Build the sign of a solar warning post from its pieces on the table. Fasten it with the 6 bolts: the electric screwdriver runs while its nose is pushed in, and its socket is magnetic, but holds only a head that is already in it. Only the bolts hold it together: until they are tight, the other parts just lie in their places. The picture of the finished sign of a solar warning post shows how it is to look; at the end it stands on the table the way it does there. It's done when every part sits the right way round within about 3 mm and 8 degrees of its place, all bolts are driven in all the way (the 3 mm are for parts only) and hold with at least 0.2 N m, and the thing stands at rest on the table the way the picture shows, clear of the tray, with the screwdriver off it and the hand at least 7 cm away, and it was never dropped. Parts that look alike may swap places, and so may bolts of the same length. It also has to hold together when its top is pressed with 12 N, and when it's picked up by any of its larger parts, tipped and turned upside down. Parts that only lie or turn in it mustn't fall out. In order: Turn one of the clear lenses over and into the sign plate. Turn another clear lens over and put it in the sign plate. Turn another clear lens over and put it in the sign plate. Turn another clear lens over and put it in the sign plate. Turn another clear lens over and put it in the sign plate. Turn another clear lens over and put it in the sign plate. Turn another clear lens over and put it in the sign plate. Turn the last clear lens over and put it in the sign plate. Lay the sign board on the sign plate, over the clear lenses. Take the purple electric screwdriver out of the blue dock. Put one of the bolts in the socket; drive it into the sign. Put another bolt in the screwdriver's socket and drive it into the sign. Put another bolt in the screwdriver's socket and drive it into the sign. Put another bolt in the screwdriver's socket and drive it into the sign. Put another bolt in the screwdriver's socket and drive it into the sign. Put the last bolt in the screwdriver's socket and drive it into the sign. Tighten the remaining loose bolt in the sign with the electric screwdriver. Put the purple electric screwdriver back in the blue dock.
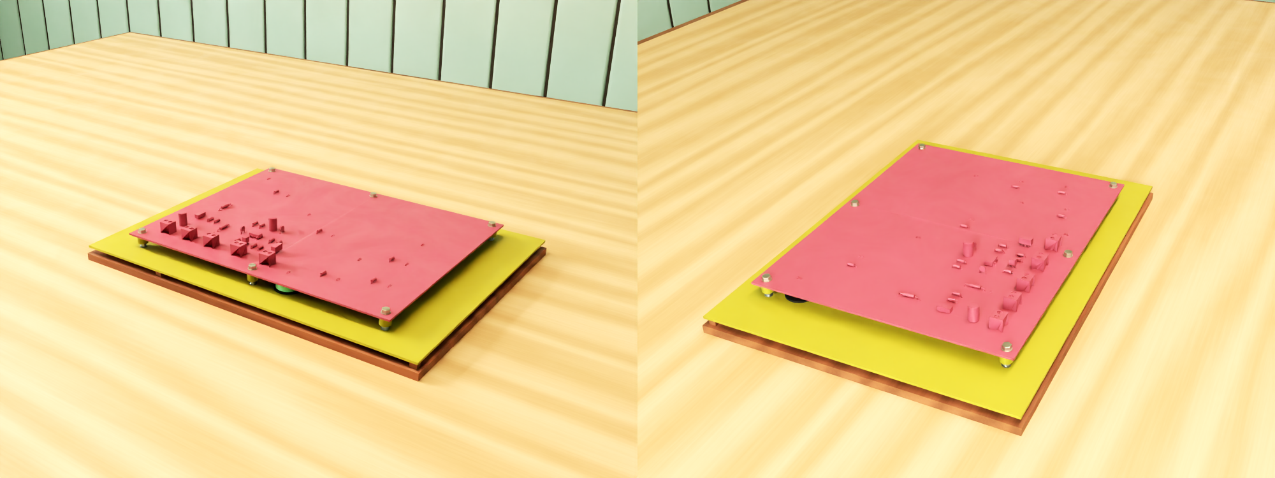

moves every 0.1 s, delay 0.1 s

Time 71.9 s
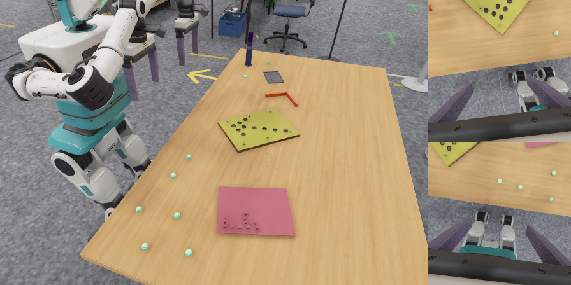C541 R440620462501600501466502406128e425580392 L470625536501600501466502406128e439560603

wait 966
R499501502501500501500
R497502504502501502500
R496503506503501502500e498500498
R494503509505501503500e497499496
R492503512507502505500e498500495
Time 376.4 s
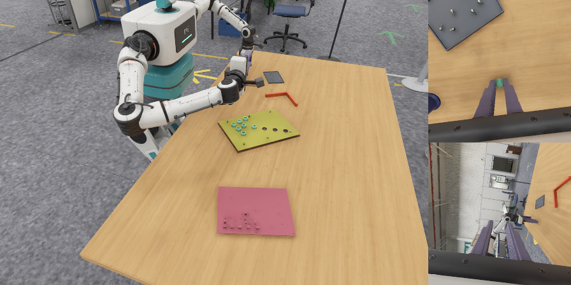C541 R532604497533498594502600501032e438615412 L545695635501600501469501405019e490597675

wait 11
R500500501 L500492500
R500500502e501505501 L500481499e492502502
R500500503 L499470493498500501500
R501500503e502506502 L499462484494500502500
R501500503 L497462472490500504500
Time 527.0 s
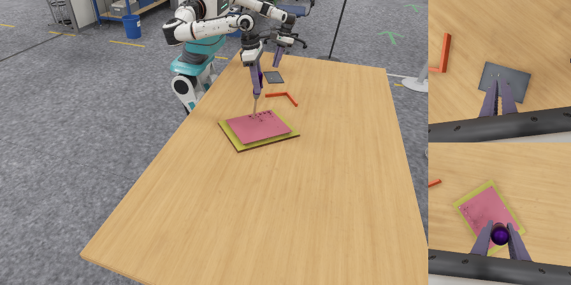C541 R544638491526596493467502405032e460592525 L590679634483596480457511589008e583620719

R491502482 L498502505501518494500
R491501482 L499501505502518494500
R491501482 L498500504502517495500
R490502482 L498501504502517495500
R490502482 L498501504502518495500
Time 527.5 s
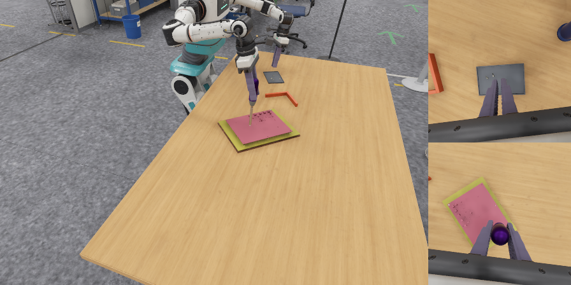C541 R540640482526596493467502405032e460592525 L589680636488598487487511599008e584617717

R490502483 L498501504503518495500
R491502483 L499501505503517495500
R492504485e501497500 L499501505502517495500
R494507489 L499502504502518495500
R496509493 L499507504503517495500
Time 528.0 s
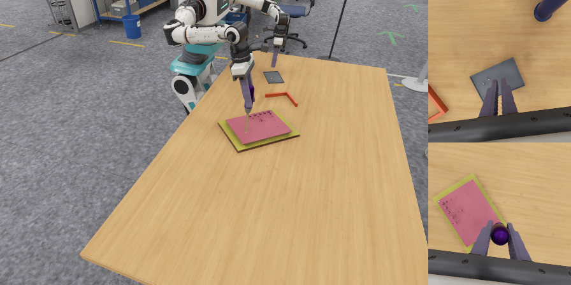C541 R535643472526596493467502405032e461592525 L589680638495600495526506596008e585614715

R498510496 L499513504503514496500
R499507498 L499517502501509498500
R499504499 L499518501500504499500
R499501500 L499514501
R500500500 L500508500
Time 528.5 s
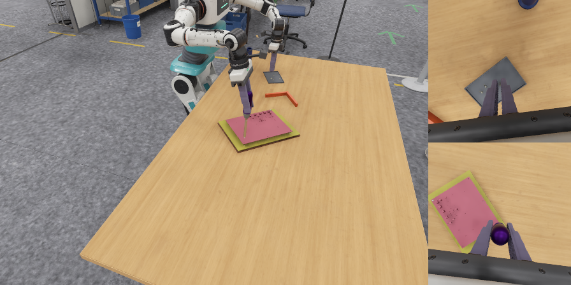C541 R534647471526596493467502406032e460593525 L588688639499600498541502591008e584617715

R500500500 L500504500500500500500
hold
hold
R500499501
hold
hold
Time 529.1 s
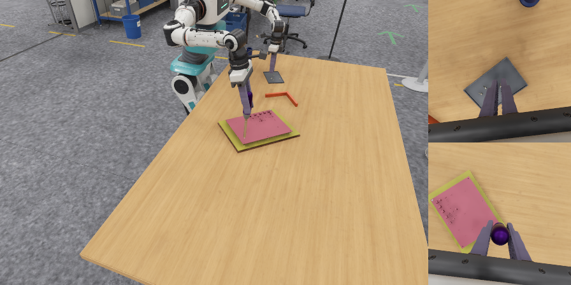C541 R534647471526596493467502406032e460593525 L588690639499600499541502591008e584618714

hold
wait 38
R500500500 L500502500
R499505500 L501508500
R499509500 L501513500
R499509500 L500511500
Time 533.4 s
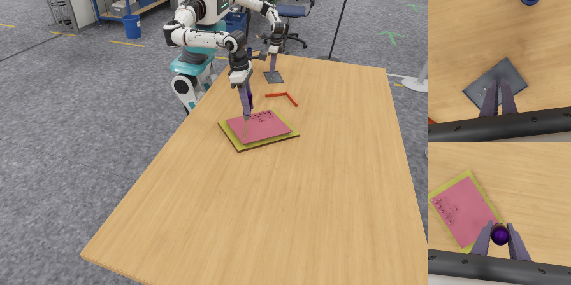C541 R534649471526596493467502406032e460593525 L589692639499600499541502591008e583618714

R500507501 L500507500
R500504501 L500505500
R500502500 L500504500
R500501500 L501503500
R500501501 L501501500500500500497
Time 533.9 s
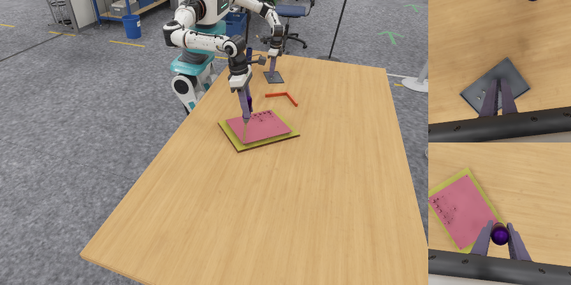C541 R534652471526596493467502406032e460594526 L589696639499600499541502591008e583620714

L500501500
R499500500
R500501500
R500501500 L500501500500500500497
R500501500
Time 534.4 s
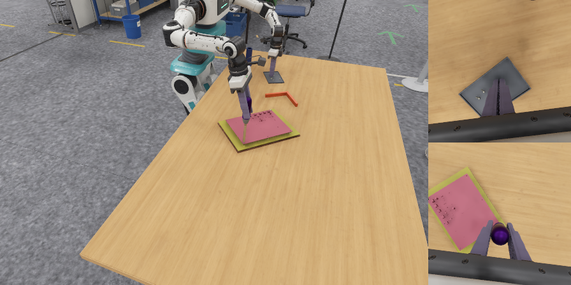C541 R534653471526596493467502406032e459594526 L589696639499600499541502591002e583620714

hold
R500503500 L500501500500500500504
R500504500
hold
R500504500
hold
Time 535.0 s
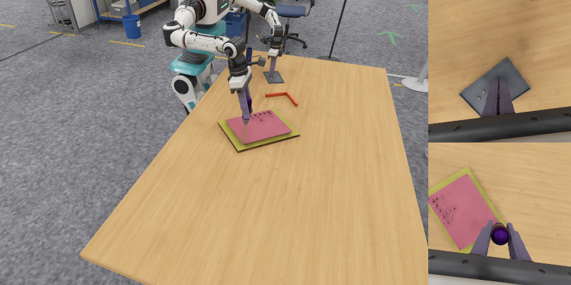C541 R534653471526596493467502406032e459594526 L589696639499600499541502591002e582620714

R500504499
hold
R500502499
R500502500
R500502500
